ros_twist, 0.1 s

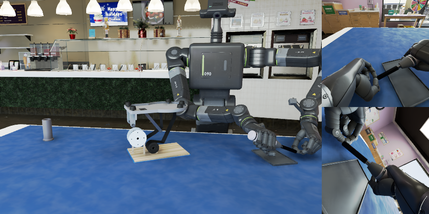R 580 173 24, 61 -3 -79, 64 61 47, 0, tips 36 63 103, 20 35 71, 6 34 71, -9 30 66, -21 28 65. L 494 304 11, 21 -54 -82, -93 -36 0, 0, tips 18 -38 107, 20 -51 108, 7 -45 63, -10 -43 56, -22 -42 51. Base. Camera 1491 -43 381, -97 -17 -20, -18 98 -1

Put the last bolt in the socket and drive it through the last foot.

right_twist: {linear: {x: 0.000, y: 0.000, z: 0.000}, angular: {x: 0.00, y: 0.00, z: 0.00}}
right_gripper: {position: 0.000}
right_thumb: {thumb_x: 0.000, thumb_y: 0.000, thumb_z: 0.000}
right_index: {index_x: 0.000, index_y: 0.000, index_z: 0.000}
right_middle: {middle_x: 0.000, middle_y: 0.000, middle_z: 0.000}
right_ring: {ring_x: 0.000, ring_y: 0.000, ring_z: 0.000}
right_little: {little_x: 0.000, little_y: 0.000, little_z: 0.000}
left_twist: {linear: {x: 0.000, y: 0.000, z: 0.000}, angular: {x: 0.00, y: 0.00, z: 0.00}}
left_gripper: {position: 0.000}
left_thumb: {thumb_x: 0.000, thumb_y: 0.000, thumb_z: 0.000}
left_index: {index_x: 0.000, index_y: 0.000, index_z: 0.000}
left_middle: {middle_x: 0.000, middle_y: 0.000, middle_z: 0.000}
left_ring: {ring_x: 0.000, ring_y: 0.000, ring_z: 0.000}
left_little: {little_x: 0.000, little_y: 0.000, little_z: 0.000}
cmd_vel: {linear: {x: 0.000, y: 0.000}, angular: {z: 0.00}}
